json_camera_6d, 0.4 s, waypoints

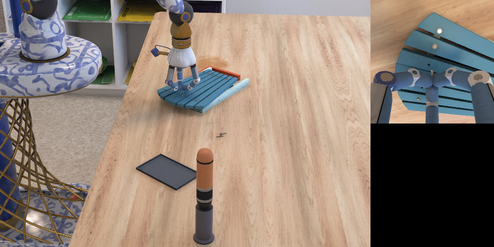R -11 -108 1965, 1 88 48, 79 -30 54, 0, tips 0 -8 132, 8 4 132, -7 4 132. Base. Camera 903, 0 -88 -48
{"arm": {"position": [-0.011, -0.108, 1.965], "rotation": [-0.619, -0.374, 0.690, 0.785, -0.301, 0.541], "gripper": 0.000, "thumb": [0.000, -0.008, 0.132], "index": [0.008, 0.004, 0.132], "middle": [-0.007, 0.004, 0.132]}, "base": [0.000, 0.000, 0.000]}

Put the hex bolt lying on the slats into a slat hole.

{"arm": {"position": [0.015, -0.133, 1.955], "rotation": [-0.433, -0.422, 0.796, 0.901, -0.200, 0.384], "gripper": 0.000, "thumb": [0.000, -0.004, 0.129], "index": [0.003, 0.000, 0.129], "middle": [-0.003, 0.001, 0.129]}, "base": [0.000, 0.000, 0.000]}
